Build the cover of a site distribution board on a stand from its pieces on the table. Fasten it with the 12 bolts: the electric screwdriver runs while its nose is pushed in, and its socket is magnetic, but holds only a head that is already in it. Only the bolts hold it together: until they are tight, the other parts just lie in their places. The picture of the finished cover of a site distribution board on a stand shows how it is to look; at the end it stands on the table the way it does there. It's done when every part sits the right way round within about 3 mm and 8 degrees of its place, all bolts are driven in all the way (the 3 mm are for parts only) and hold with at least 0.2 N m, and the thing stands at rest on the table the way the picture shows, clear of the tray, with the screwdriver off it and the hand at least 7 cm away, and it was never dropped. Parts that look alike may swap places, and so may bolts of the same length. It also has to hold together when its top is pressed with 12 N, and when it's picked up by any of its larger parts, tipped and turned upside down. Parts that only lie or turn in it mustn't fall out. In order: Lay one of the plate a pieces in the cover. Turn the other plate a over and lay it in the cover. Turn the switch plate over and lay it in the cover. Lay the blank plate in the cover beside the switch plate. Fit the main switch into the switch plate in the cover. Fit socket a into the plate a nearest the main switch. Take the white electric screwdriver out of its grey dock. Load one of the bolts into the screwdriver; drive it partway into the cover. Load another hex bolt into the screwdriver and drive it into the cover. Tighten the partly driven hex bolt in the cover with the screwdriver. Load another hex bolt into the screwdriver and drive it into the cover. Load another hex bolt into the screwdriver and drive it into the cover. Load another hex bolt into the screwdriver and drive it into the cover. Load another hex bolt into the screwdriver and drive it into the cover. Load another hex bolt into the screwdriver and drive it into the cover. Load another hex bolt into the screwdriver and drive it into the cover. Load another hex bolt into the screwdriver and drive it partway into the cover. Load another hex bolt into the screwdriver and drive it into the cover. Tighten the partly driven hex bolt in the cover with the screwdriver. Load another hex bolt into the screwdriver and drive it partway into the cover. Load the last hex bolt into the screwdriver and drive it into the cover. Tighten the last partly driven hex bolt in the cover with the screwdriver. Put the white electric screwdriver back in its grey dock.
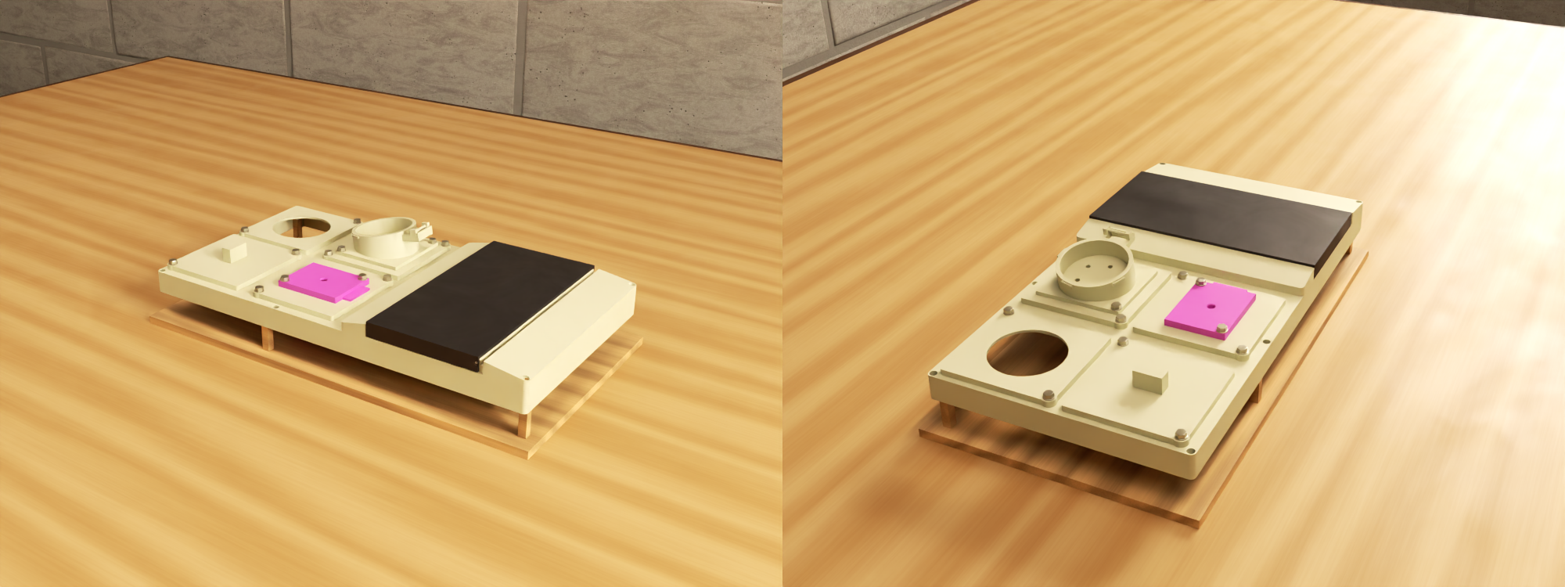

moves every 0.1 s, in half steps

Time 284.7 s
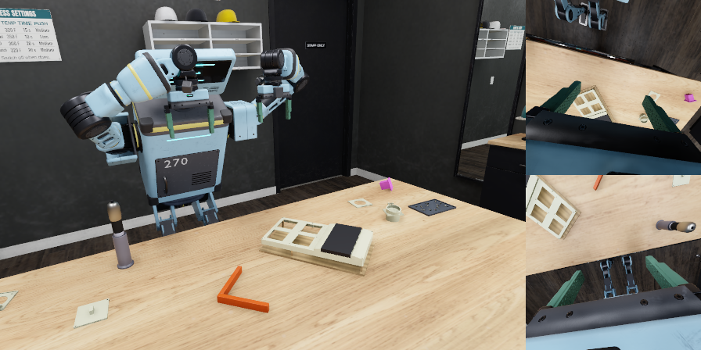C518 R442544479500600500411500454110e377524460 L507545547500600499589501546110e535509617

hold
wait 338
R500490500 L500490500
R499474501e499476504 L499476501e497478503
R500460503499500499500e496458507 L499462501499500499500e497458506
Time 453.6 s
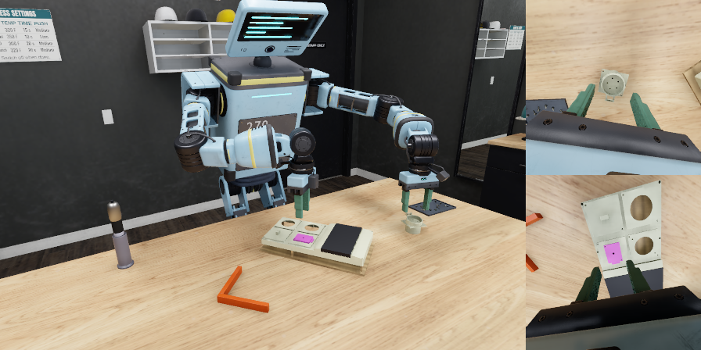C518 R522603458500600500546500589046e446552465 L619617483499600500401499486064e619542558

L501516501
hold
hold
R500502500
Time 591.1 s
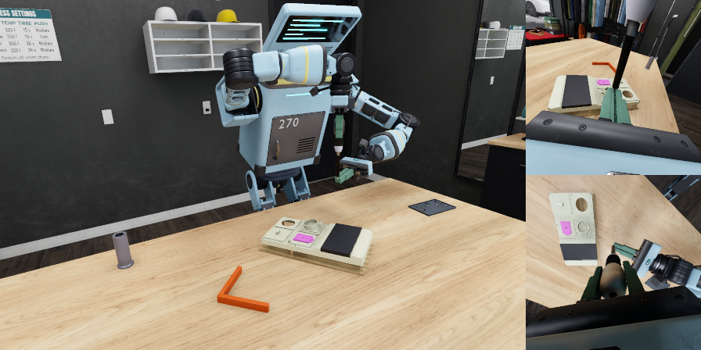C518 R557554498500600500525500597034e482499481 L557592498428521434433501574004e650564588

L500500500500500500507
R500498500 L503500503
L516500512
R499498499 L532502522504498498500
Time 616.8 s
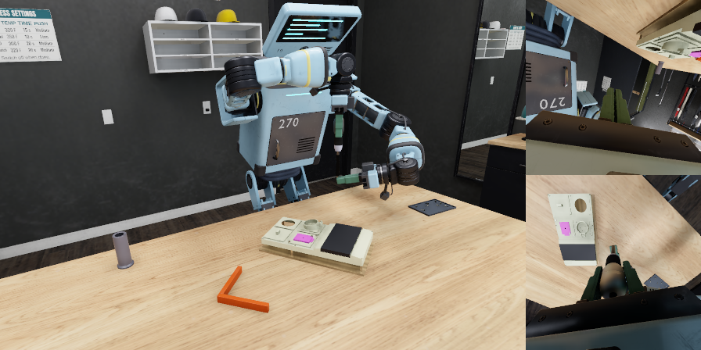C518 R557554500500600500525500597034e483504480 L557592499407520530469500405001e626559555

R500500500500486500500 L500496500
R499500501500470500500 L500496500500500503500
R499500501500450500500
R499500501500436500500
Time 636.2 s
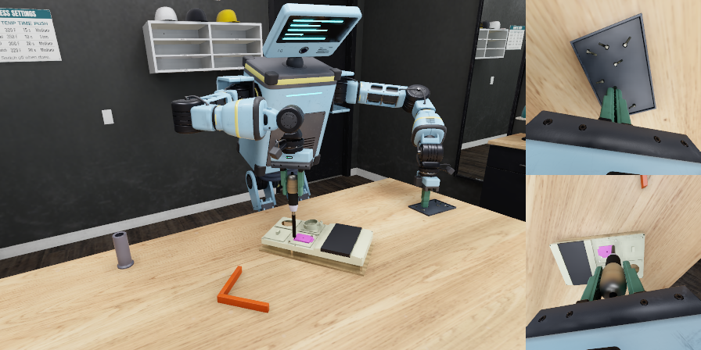C518 R516587457501600499406501535034e441529481 L651635529500600500485500401001e661536592

hold
R501500501
hold
hold
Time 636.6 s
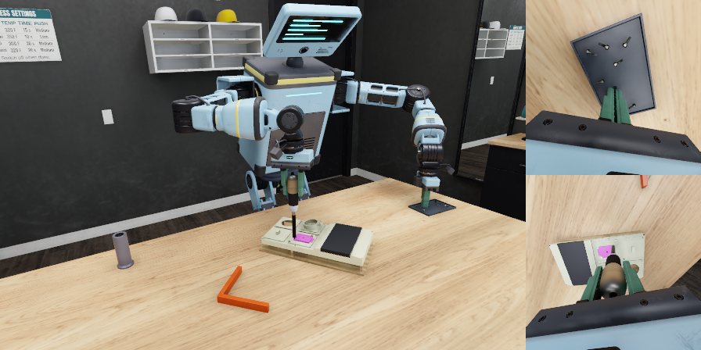C518 R516587457501600499406501535034e442529481 L651635529500600500485500401001e661536592

R500500500
R500500497
hold
R500500500
R501500501
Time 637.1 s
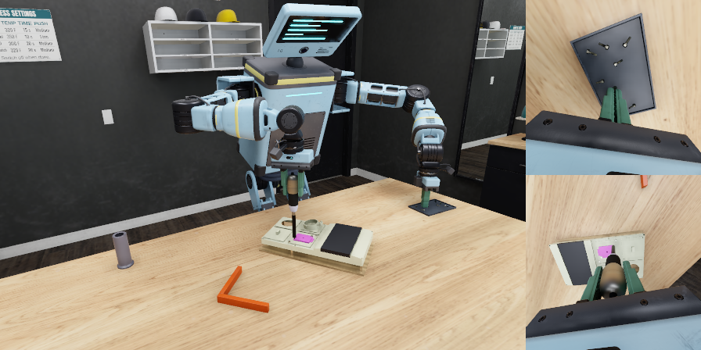C518 R516587457501600500406501535034e442529481 L651635529500600500485500401001e661536592

hold
R500502500
hold
hold
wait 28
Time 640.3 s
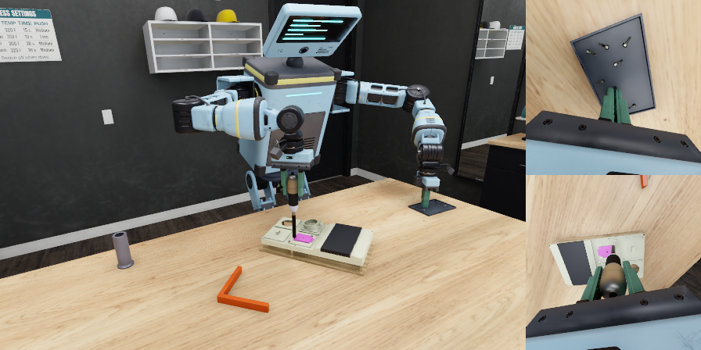C518 R516587457501600500406501535034e442529481 L651635529500600500485500401001e661536592

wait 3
L500500500
L499484499497504500500
R500504500 L494464495492508500500
R499506501e500496500 L487458485484516499500
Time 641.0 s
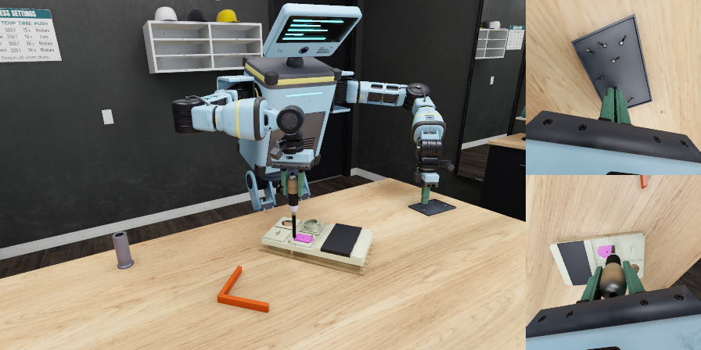C518 R516587457501600500406501535034e442529481 L650630529500600496481496402001e662534595

R499510501 L479468478479524499500
R500510500 L477478478477528501500
L475484480476528499500
L475488480476528499500
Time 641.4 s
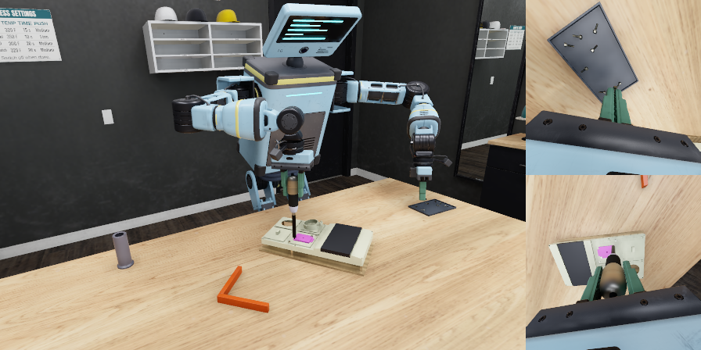C518 R516587457501600499406501535034e442529481 L645625524498598479462480410001e663533600

R500508500 L474488478476530499500e503496517
L474486478476530499500
R499508499 L474486478473528500500
L474488481473528500500
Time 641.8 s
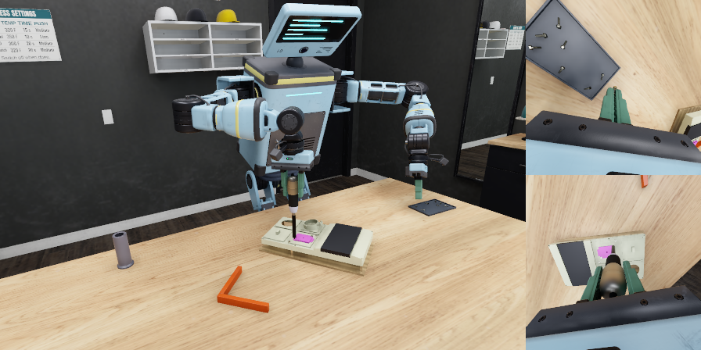C518 R516588457501600500406501535034e442529481 L639622520492592462443465426001e664533603

R500508500 L474486481476528499500
L474484481476528499500
L475486480476528499500
R499508499 L475486480476530499500
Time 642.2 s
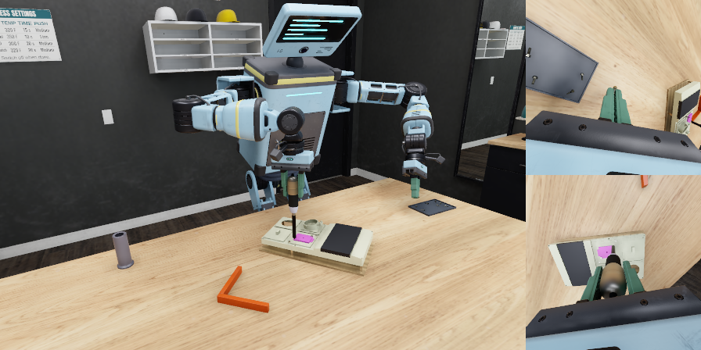C518 R516588457501600500406501535034e442529481 L634619516483584448429453447001e665534607

L475484480476528499500e500496503
R499510501 L474484481475528501500
L472484480475528501500
R500510500 L473486483476528499500e500504497
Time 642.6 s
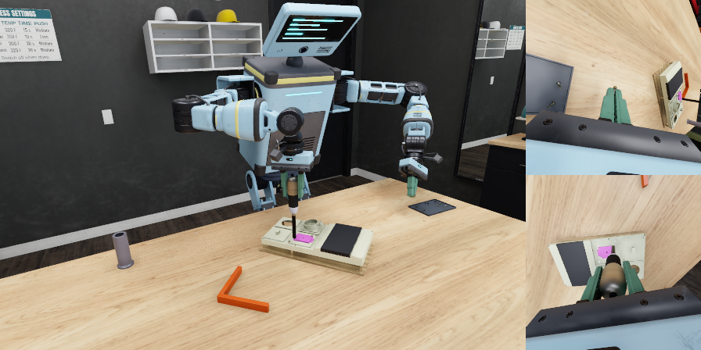C518 R516588457501600499406501535034e442529481 L628616512471573438420446473001e665533607

L474484484476528499500
L477486484477526498500e499514501
R500508500 L478486482477526498500
L475488485479526499500
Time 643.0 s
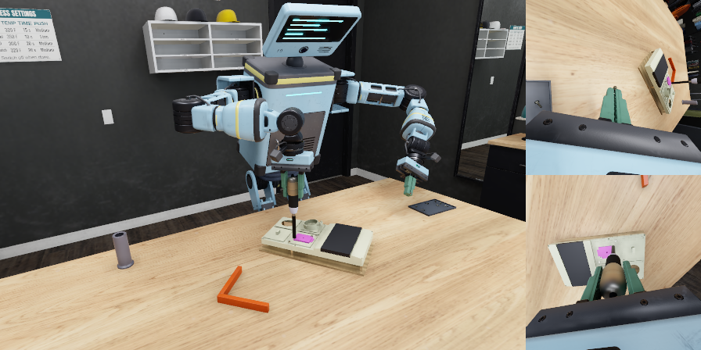C518 R516588457501600500406501535034e442529481 L623613508460563434417445497001e664537608

R500508500 L474486487476528499500
L473484485476528499500
L474484487474528498500
L473484485474530498500
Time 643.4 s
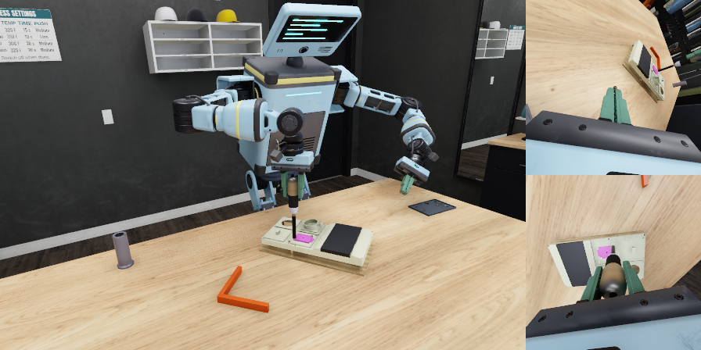C518 R516588457501600500406501535034e442529481 L617609506447552433418447524001e662549612

L471484484473530500500
L471484484475528501500
R499508499 L471484487476528499500
L473484488474530498500
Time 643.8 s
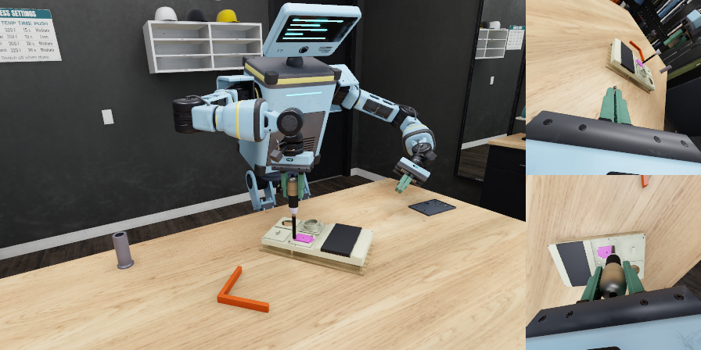C518 R516588457501600500406501535034e442529481 L611606503433540438427455550001e658559610

R500508500 L471484487474530498500
L473486488476528499500
R500508500 L473486488476528499500
L474486490476528499500
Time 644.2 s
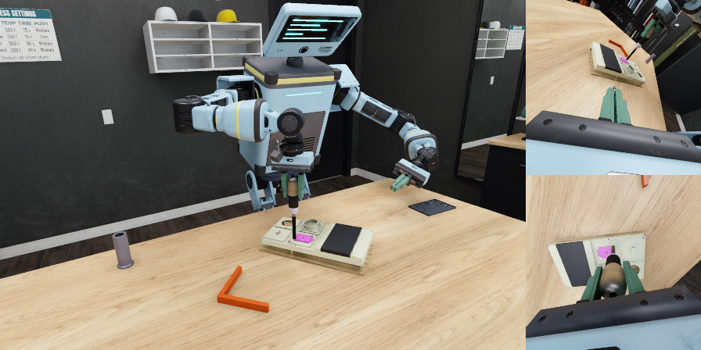C518 R516589457501600500406501535034e442529481 L606602500421530447439467572001e654565605

L474486490476528499500
L476486488476528499500
L474486487476528499500
L474486487474530498500
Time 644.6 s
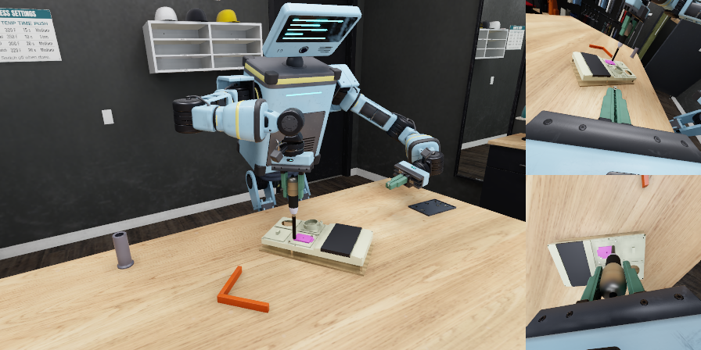C518 R516589457501600500406501535034e442529481 L600599498411522460456482588001e650569596

L473488488474530498500
L474488490476528499500
L476486491479526499500
L481488491484520499500
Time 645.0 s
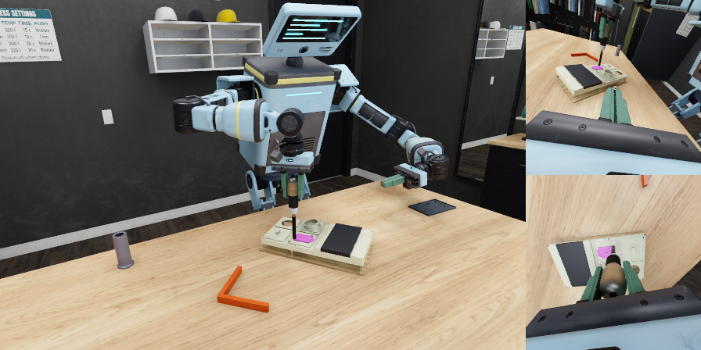C518 R516589457501600500406501535034e442529481 L595596496404517476475498597001e644571586

L491492495490510499500
hold
L501500501500500500500
L500500500
hold
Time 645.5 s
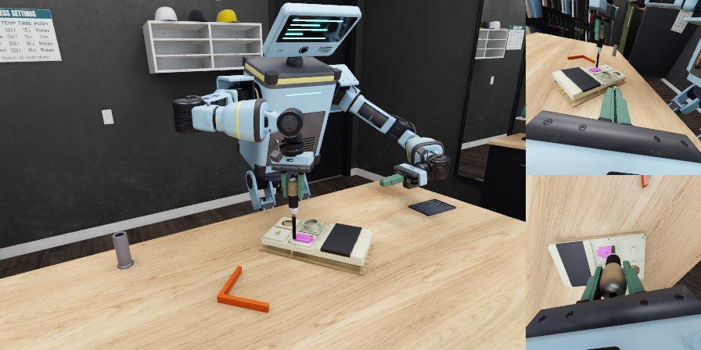C518 R516589457501600500406501535034e442529481 L594596496404517478478501598001e643571583

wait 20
R500506500
R503500500500500503500
R507496501500500506500
R514500505495500512500
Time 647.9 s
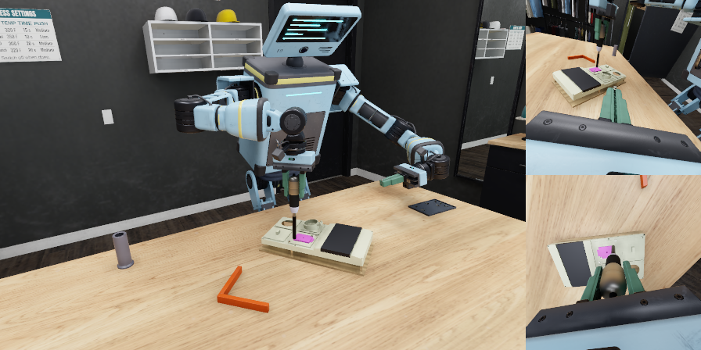C518 R517588457498600499406498535034e443529480 L594596496404517478478501598001e643571583

R520502511492500517500
R526502513489500523500
R527504515488500524500
R529506516488500524500 L500500500
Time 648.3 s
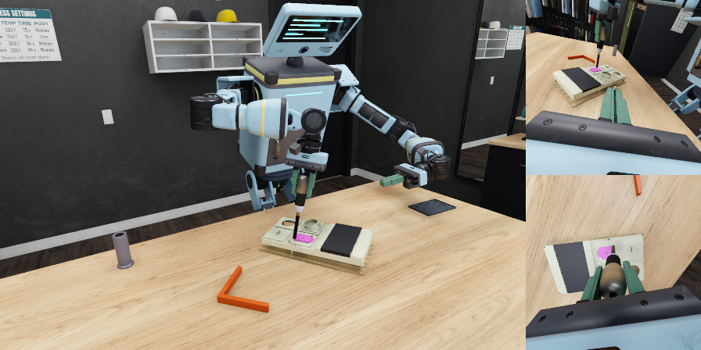C518 R522589460481598491408486536034e455528477 L594596496404517478478501598001e643570583

R527506515488500524500
R527508515488500524500
R526508513489500523500
R527510512491500524500e575486502 L500500500
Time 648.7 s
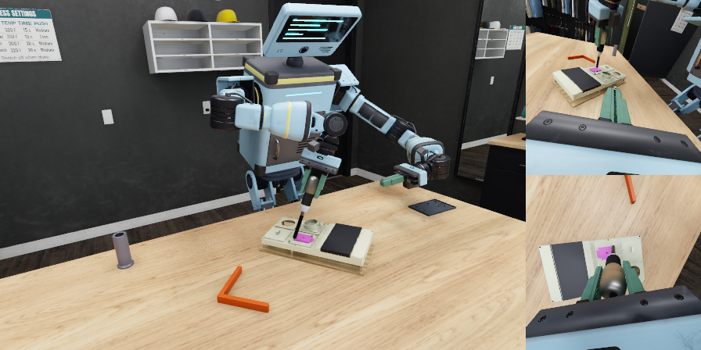C518 R528591463464592482411472538034e470528476 L594596496404517478478501598001e643570583

R526510510489500523500e578476504
R523510511489500520500e572476507
R519508509492500517500e561480508
R514500508495500512500e544480508
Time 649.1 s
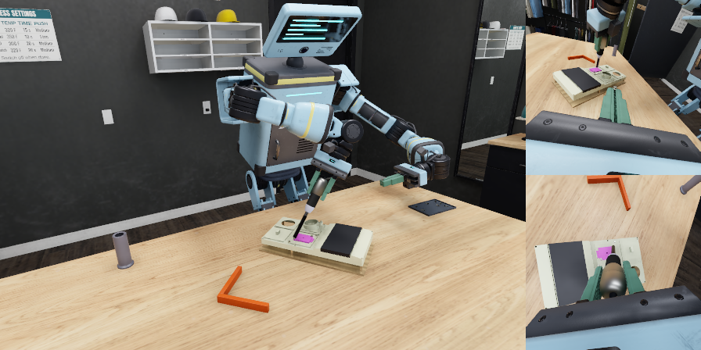C518 R533593465451584477416462540034e486523477 L594596496404517478478501598001e643571583

R510492507497500506500e526478508
R510476504e513468507
R516462507500500497500
R535454519503500491500e517454508
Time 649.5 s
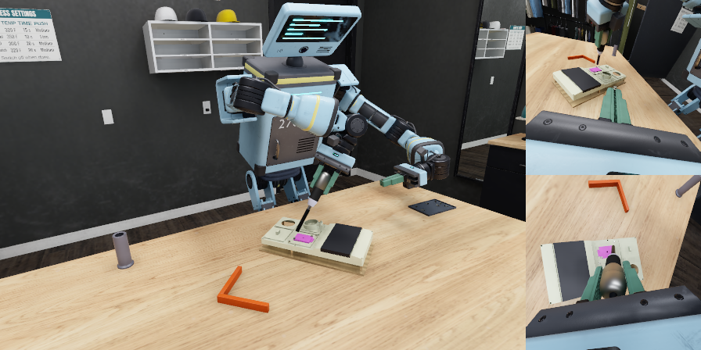C518 R536587467451584476416463540034e489517478 L594596496404517478478501598001e643570583

R555448529507500487500
R571446536509500484500
R576444538509500481500e532474516
R578452540509500481500
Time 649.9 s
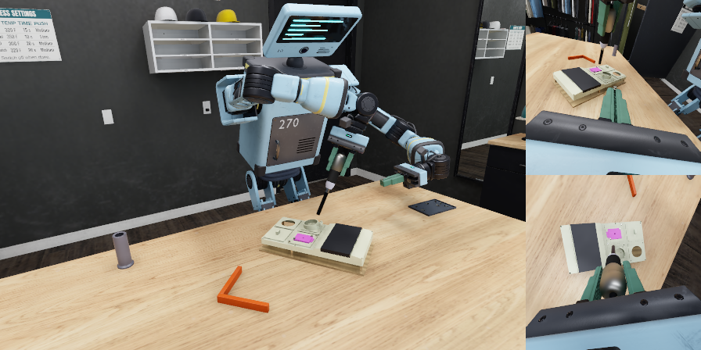C518 R551575475462591482412471538034e496510481 L594595496404517478478501598001e644571583

R578454540509500478500
R579458541511500480500
R583452540509500478500
R582454541509500478500
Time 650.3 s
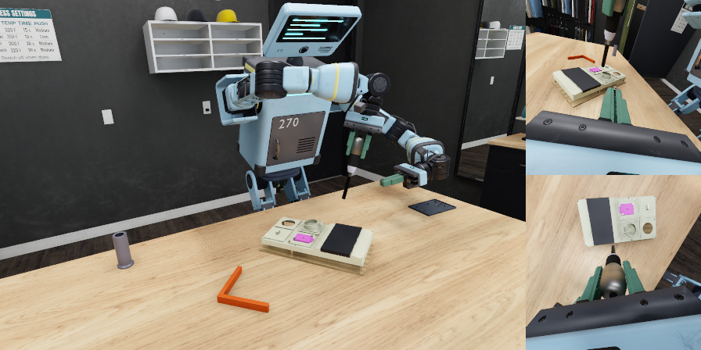C518 R569566483477597489409482536034e504507485 L594596496404517478478501598001e643570583

R579456538509500478500
R576456536511500480500
R576456533511500480500
R573460533509500478500
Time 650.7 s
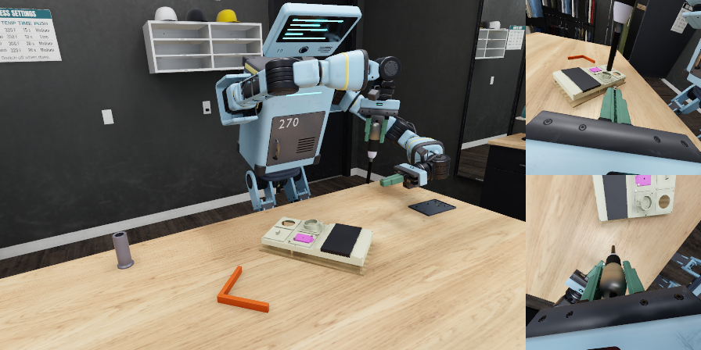C518 R585557491492600497407494536034e512506489 L594596496404517478478501598001e643570583

R563470529508500480500
R543490518505500488500
R524506512503500494500
hold
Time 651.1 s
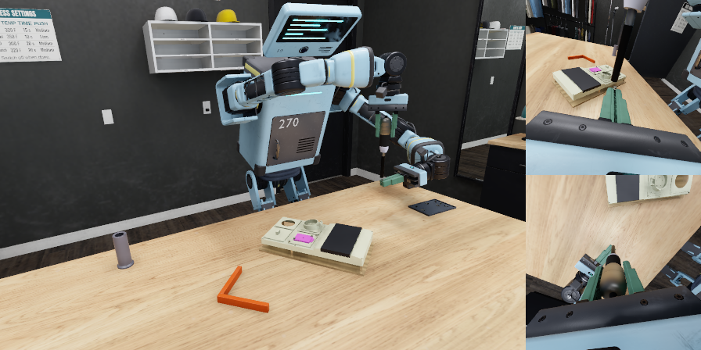C518 R594555495500600500406500535034e517506492 L594596496404517478478501598001e643570583

R501502501
hold
hold
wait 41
L500498497
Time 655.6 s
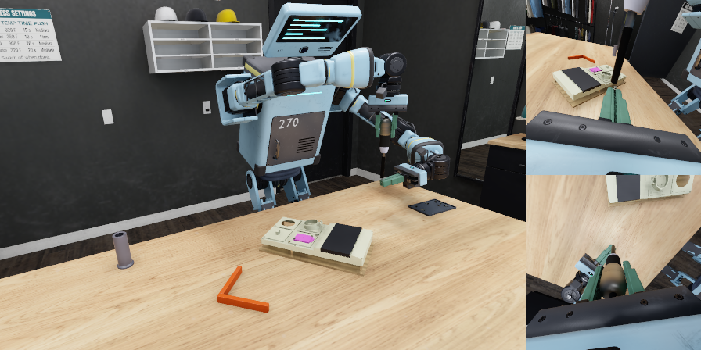C518 R594556495500600500406500535034e517506492 L594596496404517478478501598001e643570583

L498494493
L497492494
L497494497
L500496500
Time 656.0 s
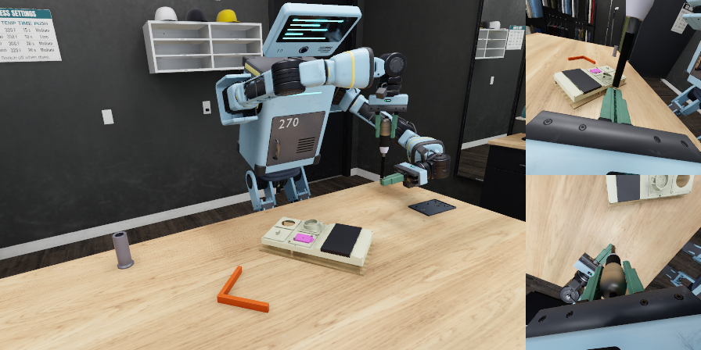C518 R594556495500600500406500535034e517506492 L593594495404517478478501598001e643570582

L500496500
hold
L499498499
R500498500500512500500 L499496499
